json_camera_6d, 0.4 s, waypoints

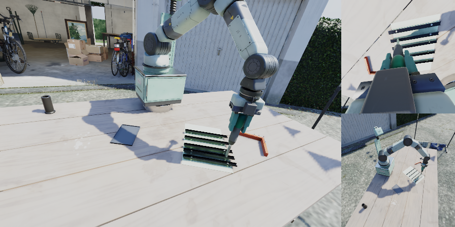R 248 53 573, -12 88 46, -99 -15 5, 34. Camera 451, 11 -88 -47
{"arm": {"position": [0.248, 0.053, 0.573], "rotation": [-0.112, 0.451, -0.885, -0.987, -0.155, 0.046], "gripper": 0.034}}

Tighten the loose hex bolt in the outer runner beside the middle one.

{"arm": {"position": [0.247, 0.056, 0.575], "rotation": [-0.122, 0.448, -0.886, -0.986, -0.160, 0.055], "gripper": 0.000}}
